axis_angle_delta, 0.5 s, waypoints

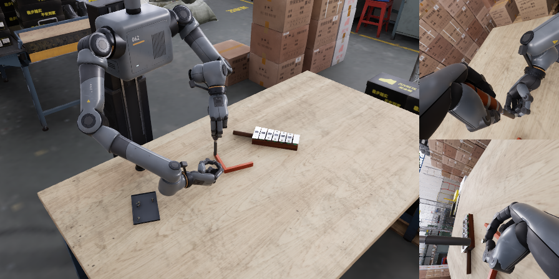R 549 -74 92, -32 94 8, 82 32 -47, 0, tips 17 40 107, 24 52 109, 6 44 66, -13 41 59. L 549 -73 239, 0 1 -100, -76 65 1, 21, tips 17 -25 123, 25 -63 124, 6 -63 125, -14 -43 56. Base. Camera 1245 -892 991, -53 60 -59, 75 66 -1

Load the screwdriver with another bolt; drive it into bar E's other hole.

right position: 0.0 0.0 0.1; thumb: 0.1 0.4 -0.1; index: 0.0 -0.5 -0.3; middle: 0.0 0.0 0.0; ring: 0.0 0.0 0.0
left position: 0.3 -0.8 -1.8; rotation: 0.84 0.52 0.15 0.3; gripper: 0.7; thumb: 0.4 -3.3 -1.3; index: -0.1 1.4 -0.5; middle: 0.0 1.7 -0.8; ring: 0.0 0.0 0.0
